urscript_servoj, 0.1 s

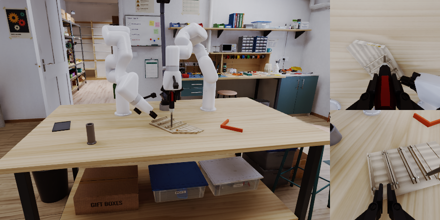R joints 135 -1 -124 153 59 54 -146, 329 -141 832, -24 67 -71, 94 34 0, 8. L joints -73 -26 109 108 27 64 27, 429 -42 962, 3 -1 -100, 0 -100 1, 28. Camera 1562 -283 1245, -94 17 -30, 17 98 0
servoj([2.3633, -0.0094, -2.1719, 2.6652, 1.0254, 0.9479, -2.5524]) # right
rq_move(232) # right
servoj([-1.2752, -0.4584, 1.9073, 1.8765, 0.4681, 1.1213, 0.4638]) # left
rq_move(174) # left

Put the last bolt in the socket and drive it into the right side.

rq_move(229) # right
servoj([-1.2841, -0.4615, 1.9108, 1.8688, 0.4699, 1.1276, 0.4602]) # left
rq_move(255) # left
